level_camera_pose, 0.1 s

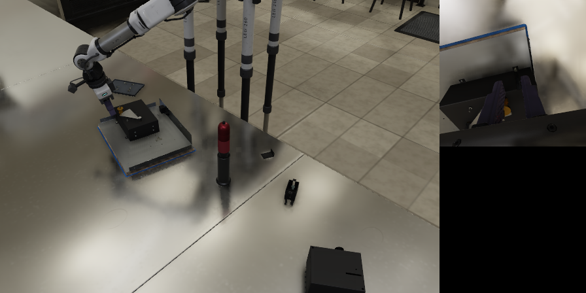R -397 771 1128, 15 98 12, -51 -2 86, 24. Base. Camera 856, 0 64 77, 100 0 0
R401693532515598512449498586024 B500500500

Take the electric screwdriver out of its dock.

R406685528515598512449497586057
